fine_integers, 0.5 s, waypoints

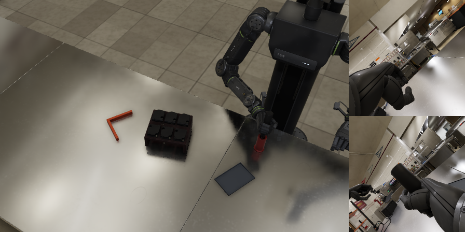R 459 63 178, 17 98 7, 98 -18 13, 0, tips 30 53 86, 17 30 59, 4 29 59, -7 25 55, -18 25 53. L 546 271 286, 49 -7 -87, -86 12 -50, 3, tips 14 -28 90, 15 -51 92, 5 -37 62, -8 -34 55, -18 -33 50. Base. Camera 1448 142 1326, -56 -33 -76, -50 87 0
45875,6339,17775,-12276,-11805,-14655,0,2961,5286,8647,1699,3017,5874,421,2890,5875,-746,2541,5527,-1795,2480,5278,54573,27095,28632,-18094,20697,-5509,275,1446,-2835,9030,1499,-5073,9165,544,-3667,6203,-832,-3390,5524,-1771,-3259,4956,0,0,0

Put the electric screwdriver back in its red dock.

45830,6340,16180,-12353,-11835,-14632,0,2859,5535,8506,1836,3818,4776,441,3770,4894,-864,3730,4414,-1853,3479,3792,54571,27100,28631,-18086,20695,-5492,219,1452,-2840,9030,1492,-5059,9155,541,-3684,6213,-835,-3382,5526,-1719,-3225,4935,-3,-4,2
